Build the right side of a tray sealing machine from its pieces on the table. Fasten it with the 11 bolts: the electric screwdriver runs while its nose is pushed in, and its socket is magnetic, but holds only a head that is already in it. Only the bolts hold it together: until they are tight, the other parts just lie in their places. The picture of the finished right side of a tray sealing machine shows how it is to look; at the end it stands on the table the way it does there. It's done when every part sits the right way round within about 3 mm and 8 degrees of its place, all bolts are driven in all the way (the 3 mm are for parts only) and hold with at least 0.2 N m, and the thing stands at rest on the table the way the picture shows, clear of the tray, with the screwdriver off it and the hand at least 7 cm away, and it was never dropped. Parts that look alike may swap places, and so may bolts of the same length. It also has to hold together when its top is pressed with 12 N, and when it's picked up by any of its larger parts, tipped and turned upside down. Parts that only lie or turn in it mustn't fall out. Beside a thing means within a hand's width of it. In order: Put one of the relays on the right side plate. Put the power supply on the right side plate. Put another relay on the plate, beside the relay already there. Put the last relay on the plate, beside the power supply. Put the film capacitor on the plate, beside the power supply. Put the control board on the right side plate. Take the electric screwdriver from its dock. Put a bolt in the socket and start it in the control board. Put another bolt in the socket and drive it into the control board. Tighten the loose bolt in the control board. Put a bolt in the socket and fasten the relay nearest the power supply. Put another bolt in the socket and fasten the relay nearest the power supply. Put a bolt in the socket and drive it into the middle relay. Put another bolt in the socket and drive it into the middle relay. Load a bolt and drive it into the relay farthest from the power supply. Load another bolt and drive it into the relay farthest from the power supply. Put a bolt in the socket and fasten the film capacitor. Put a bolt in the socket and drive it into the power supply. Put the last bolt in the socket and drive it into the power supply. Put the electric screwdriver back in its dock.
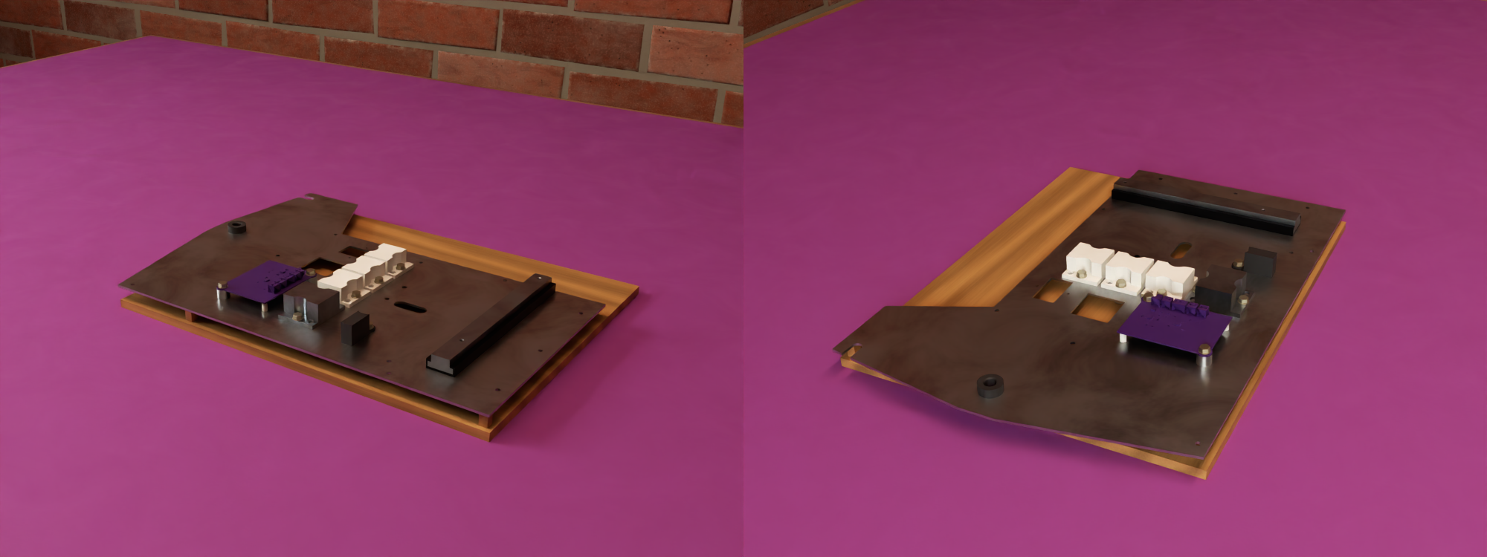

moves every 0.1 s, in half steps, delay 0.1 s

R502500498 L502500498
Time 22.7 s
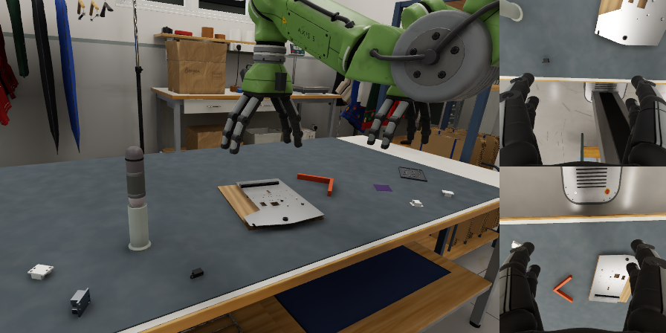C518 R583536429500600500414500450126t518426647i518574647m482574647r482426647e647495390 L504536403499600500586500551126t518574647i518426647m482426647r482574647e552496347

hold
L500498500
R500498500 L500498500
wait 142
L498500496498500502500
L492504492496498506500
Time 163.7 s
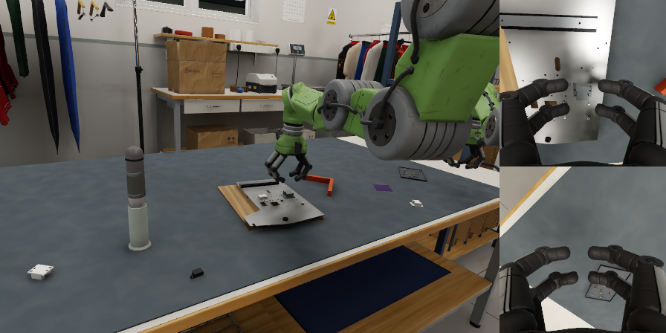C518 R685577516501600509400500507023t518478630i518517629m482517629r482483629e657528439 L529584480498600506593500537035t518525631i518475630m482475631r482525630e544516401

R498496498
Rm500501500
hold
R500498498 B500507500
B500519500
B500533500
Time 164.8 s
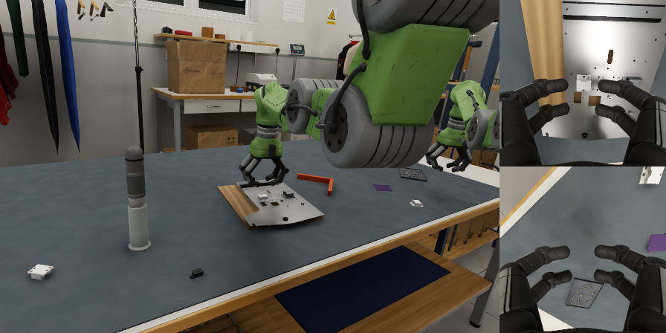C518 R659577501501600509400500507029t518478631i518522630m482523631r482477631e629529423 L503584465498600506593500537035t518525631i518475630m482475631r482525630e516516384

B499557500
B499550500
B499540500
B500529500
B500516500
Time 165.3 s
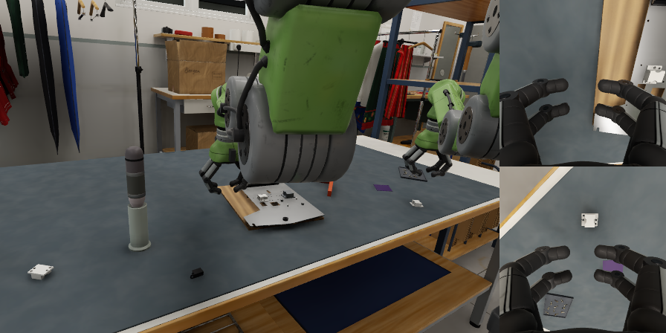C518 R637576488501600510400501507029t518478631i518522630m482523631r482477631e610529411 L481584452498600506593500537035t518525631i518475630m482475631r482525630e497516373

hold
hold
hold
hold
hold
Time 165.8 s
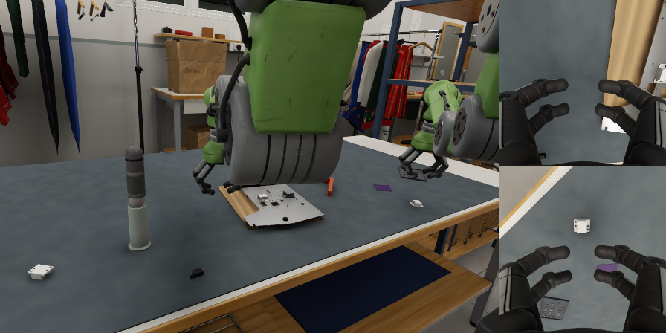C518 R635578487501600509400500507029t518478631i518522630m482523631r482477631e606529409 L479584451497600505593500537035t518525631i518475630m482475631r482525630e494516371

hold
hold
hold
hold
hold
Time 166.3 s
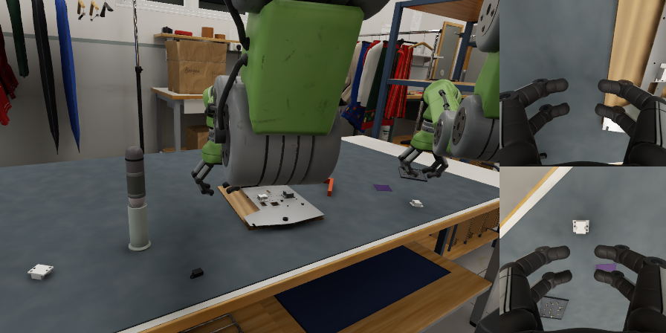C518 R634577486501600509400500507029t518478631i518522630m482523631r482477631e606529409 L478584450498600506593500537035t518525631i518475630m482475631r482525630e494516371

hold
hold
hold
hold
hold
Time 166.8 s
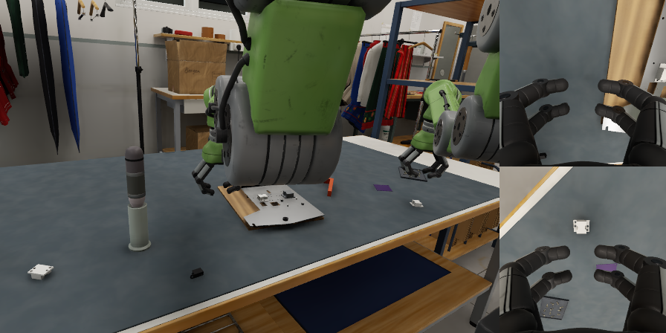C518 R635577486501600509400500507029t518478631i518522630m482523631r482477631e606528409 L478584450498600506593500537035t518525631i518475630m482475631r482525630e494516371

hold
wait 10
R500500496498500500500
R500506492494500500500
R499514486488500501500
R497524478480502503500
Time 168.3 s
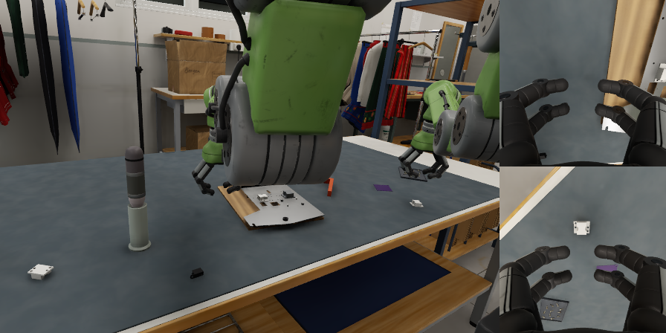C518 R635578486501600507400500507029t518478631i518522630m482523631r482477631e607528410 L478584450498600506593500537035t518525631i518475630m482475631r482525630e494516371

R497536472474504503500
R499544470468502503500
R499544470466502502500
R499538474470502501500
R499526480480502501500
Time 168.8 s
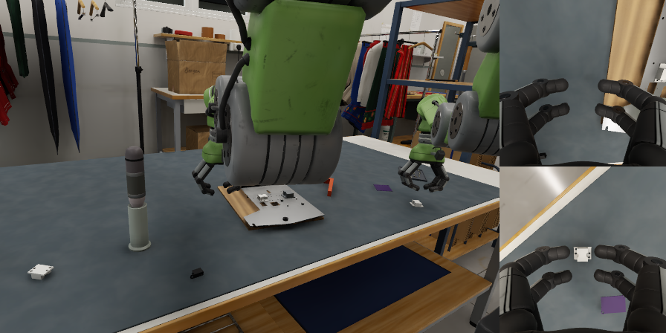C518 R634588478498598481400500509029t518478631i518522630m482523631r482477631e609525417 L478584450498600506593500537035t518525631i518475630m482475631r482525630e494516371

R499514488488502501500
R498506492494500500500
hold
R500500496500500500500
R500498498
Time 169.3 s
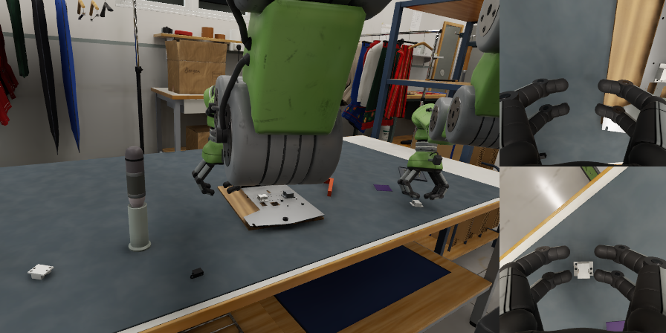C518 R634593475497595470400500510029t518478631i518522630m482523631r482477631e610523422 L478584450498600506593500537035t518525631i518475630m482475631r482525630e494516371

hold
hold
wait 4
R500500498
R500504498
R500512498
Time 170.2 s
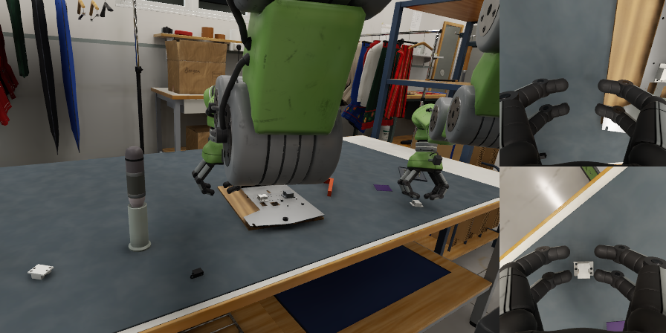C518 R634593476497595470401500510029t518478631i518522630m482523631r482477631e610523422 L478584450498600506593500537035t518525631i518475630m482475631r482525630e494516371

R498520498502500498500
R498518498
R498512496
R500506498
hold
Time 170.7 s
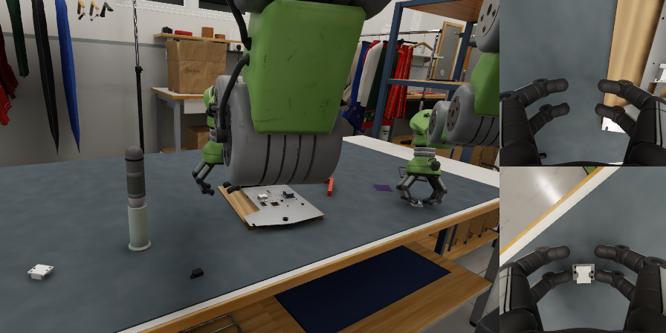C518 R634598476498596471401501510029t518478631i518522630m482523631r482477631e610525422 L478584450498600505593500537035t518525631i518475630m482475631r482525630e494516371

hold
R498498496t500501500m500499500
Rt500506500i500495500m500495500r500505500
Rt500505500
Rt500504500i500495500m500495500r500505500
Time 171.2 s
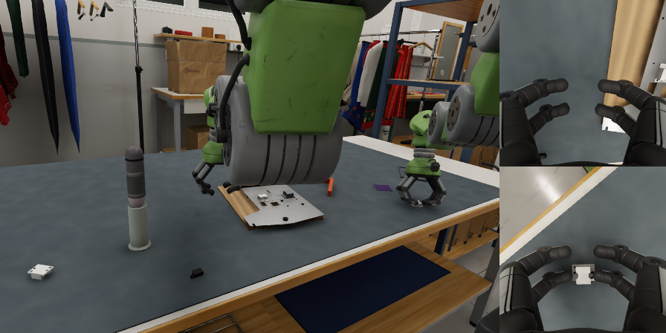C518 R634598476498596471401501510023t518481631i518520631m482520631r482479631e610525422 L478584450498600505593500537035t518525631i518475630m482475631r482525630e494516371

Rt500502500i500495500m500495500r500505500
Rt500502500i500495500m500495500r500505500
Rt500503500i500495500m500495500r500505500
Rt500503500i500495500m500498500r500502500
Rt500504500i500495500m500500499r500500499
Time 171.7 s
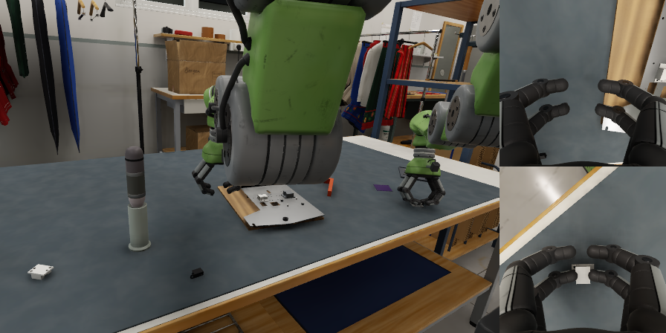C518 R634598476498596471401501510011t518485631i518512631m482515632r482485631e610525422 L478584450498600506593500537035t518525631i518475630m482475631r482525630e494516371

Rt500504500i500495500r500500499
Rt500504500i500495500
Rt500504500i500495500
Rt500504500
Rt500504500
